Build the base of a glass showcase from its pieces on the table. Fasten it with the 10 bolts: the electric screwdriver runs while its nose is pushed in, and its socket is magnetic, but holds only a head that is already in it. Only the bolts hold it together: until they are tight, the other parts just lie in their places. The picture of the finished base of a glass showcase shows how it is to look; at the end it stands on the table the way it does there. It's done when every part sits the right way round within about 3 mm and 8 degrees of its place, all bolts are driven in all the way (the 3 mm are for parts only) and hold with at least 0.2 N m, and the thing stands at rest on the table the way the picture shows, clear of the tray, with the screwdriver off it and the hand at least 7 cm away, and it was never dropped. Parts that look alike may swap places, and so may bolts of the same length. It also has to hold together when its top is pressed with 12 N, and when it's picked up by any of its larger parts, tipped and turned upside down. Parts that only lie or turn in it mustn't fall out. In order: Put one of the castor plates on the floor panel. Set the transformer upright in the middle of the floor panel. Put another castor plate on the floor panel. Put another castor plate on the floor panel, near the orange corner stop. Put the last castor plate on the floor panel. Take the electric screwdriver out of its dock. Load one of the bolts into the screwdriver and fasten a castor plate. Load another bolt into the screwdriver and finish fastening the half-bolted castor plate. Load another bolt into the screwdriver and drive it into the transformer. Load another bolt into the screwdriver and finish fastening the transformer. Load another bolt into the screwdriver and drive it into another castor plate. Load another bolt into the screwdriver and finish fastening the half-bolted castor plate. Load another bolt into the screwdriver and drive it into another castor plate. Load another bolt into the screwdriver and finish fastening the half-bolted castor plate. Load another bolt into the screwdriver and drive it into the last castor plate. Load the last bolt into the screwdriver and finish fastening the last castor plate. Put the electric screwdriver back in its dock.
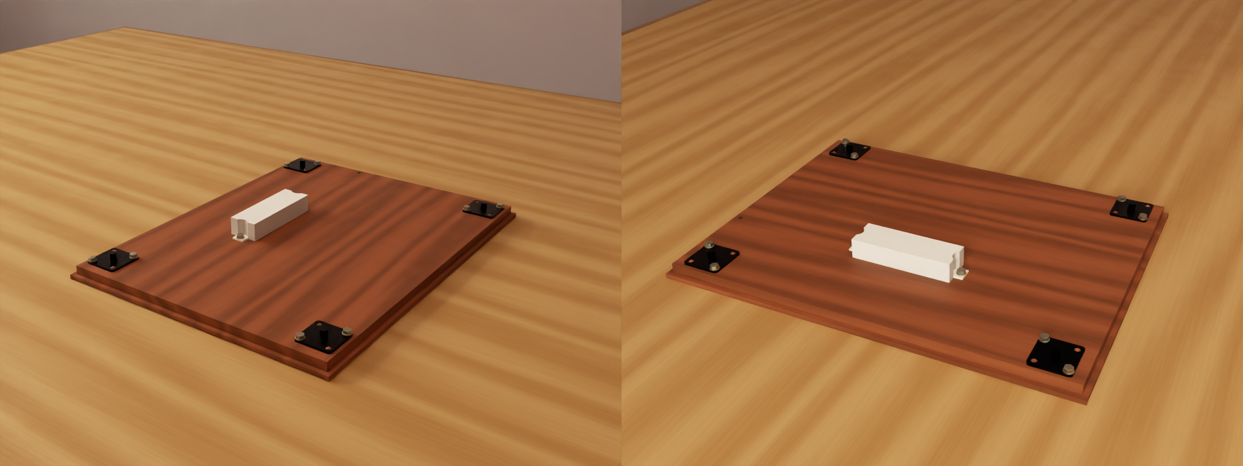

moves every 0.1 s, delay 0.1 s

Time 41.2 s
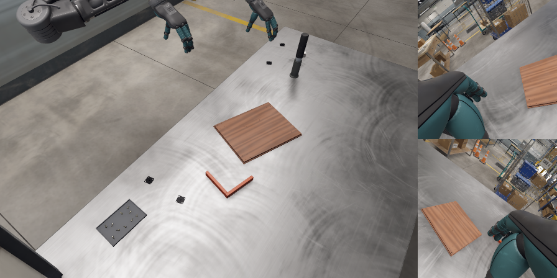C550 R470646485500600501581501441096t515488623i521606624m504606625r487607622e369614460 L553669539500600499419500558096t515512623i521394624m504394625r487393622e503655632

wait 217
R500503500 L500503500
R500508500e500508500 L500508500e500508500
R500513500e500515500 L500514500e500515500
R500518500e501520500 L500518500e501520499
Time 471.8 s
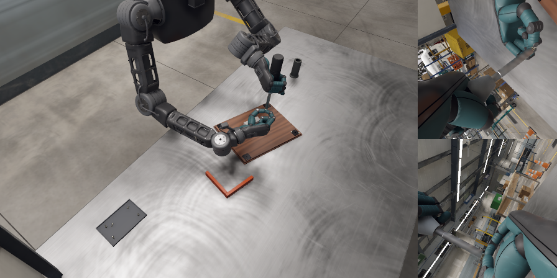C550 R553696449542476588590498457000t518540606i519552608m507545563r490543556e439705470 L568665445597524491516468593000t537435602i520465572m505466571r491470568e563678543

L500503500
L500504499
L500503499501500501500m501491481
Rt501504498
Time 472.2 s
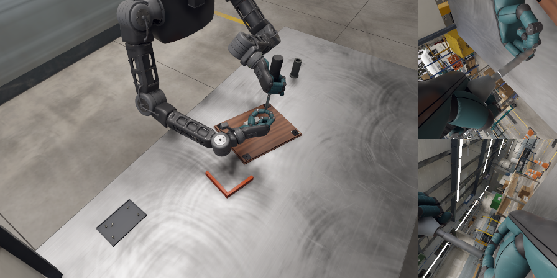C550 R553697449542476588590498457000t517540606i519552608m507545563r490543556e439705470 L568666445597524491517468593000t537435602i520465572m505466571r491470568e563679544

hold
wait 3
Rt500503499i501495497
R502499499
R501500500i501496497m500500501
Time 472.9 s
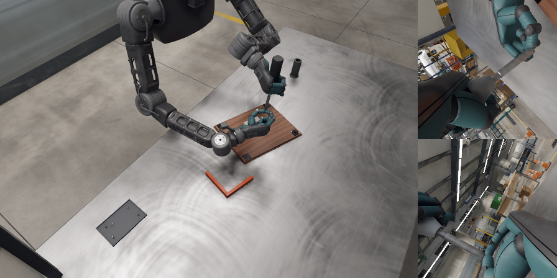C550 R553697449542476588590498457000t518540606i519552608m507545563r490543556e439705470 L568666444596525491517467593000t537435602i520465572m505466571r491470568e562679544

Rr500500501
R500501500t501502499m500500502
R500502500i501496498 L500500500
R501503500t500502499r500499501
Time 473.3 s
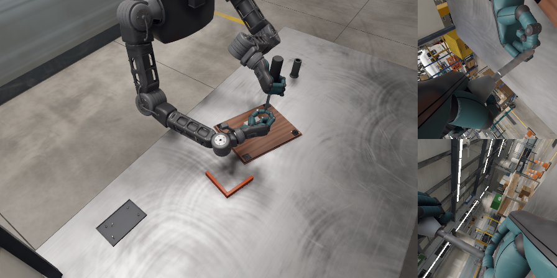C550 R553697449542476588590498457000t518539606i519552608m507545564r490543557e439705470 L568667444596525491517467593000t537435602i520465572m506466571r491470568e562679544

R500505500m500500501
R500506500i500497498
R500507500r500500501
Rt500503499
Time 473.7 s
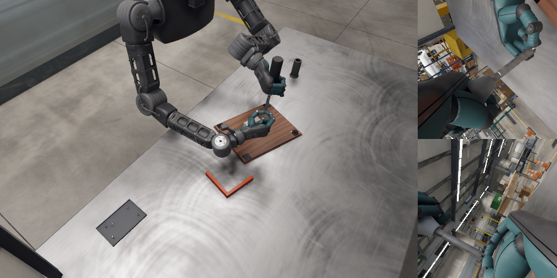C550 R553698449542476588590498456000t518539606i520551608m507545565r490542558e439706470 L568667444597525491517467593000t537435602i520465572m506466571r491470568e563679544

R500502500t500503499 Lm501490482
Rm500500501
R500501500 Lr499488481
hold
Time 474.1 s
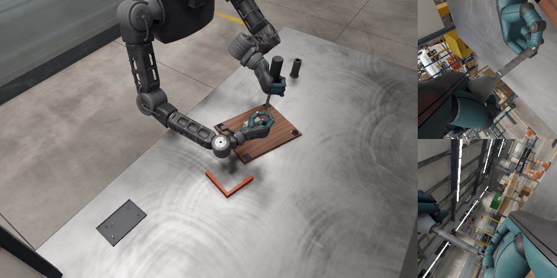C550 R553700449542476588590498457000t517540606i519550607m507545565r490542559e440706471 L568667444597525491517467593000t537435602i520465572m506466571r491470568e563679544

hold
hold
hold
hold
Lt497492496
Lm500491482
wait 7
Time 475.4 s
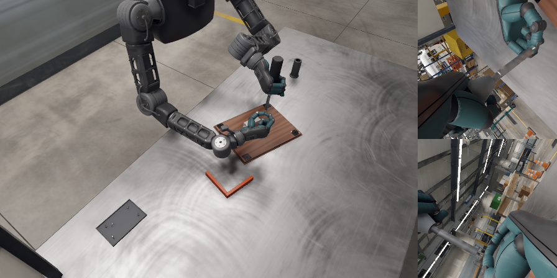C550 R553700449542476588590498457000t517540606i519550607m507545566r490542559e440706471 L568667444597524491517467593000t537435603i520465572m505466571r491470568e563679544

hold
Lt496492494
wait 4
Lt497493496
hold
hold
Li502492482
Lt497493496
hold
hold
hold
